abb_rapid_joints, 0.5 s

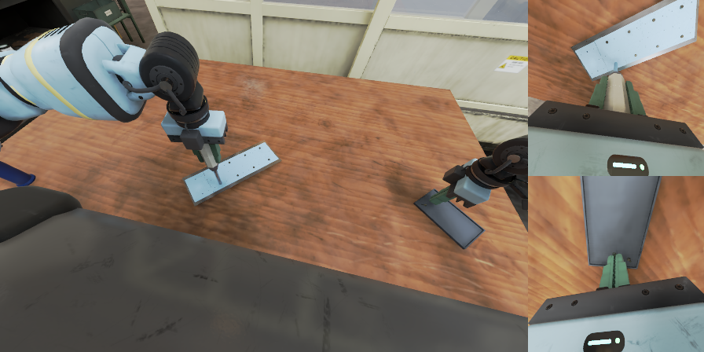R joints 119 65 -105 95 -92 73 149, 510 -419 787, 0 0 -100, -87 49 0, 2. L joints 120 50 -86 123 -88 94 82, 429 206 904, 0 0 -100, 17 -99 0, 30. Torso joints 363. Base. Camera 196 15 1249, 51 12 -85, 22 -97 0
T_ROB_R: MoveAbsJ [119.1,65.0,-105.4,94.7,-91.9,73.3,149.4], vmax, fine, tool0;
T_ROB_R: g_MoveTo 1.6;
T_ROB_L: MoveAbsJ [119.7,50.4,-85.8,122.7,-88.1,93.5,82.2], vmax, fine, tool0;
T_ROB_L: g_MoveTo 29.6;
Set_torso [362.9];
Set_base [0.0,0.0,0.0];

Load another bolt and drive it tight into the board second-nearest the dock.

T_ROB_R: MoveAbsJ [119.1,64.9,-105.4,94.5,-91.9,73.3,149.3], vmax, fine, tool0;
T_ROB_R: g_MoveTo 0.0;
T_ROB_L: MoveAbsJ [118.6,50.4,-86.3,122.6,-89.5,92.7,82.1], vmax, fine, tool0;
T_ROB_L: g_MoveTo 14.5;
Set_base [0.1,0.1,0.0];
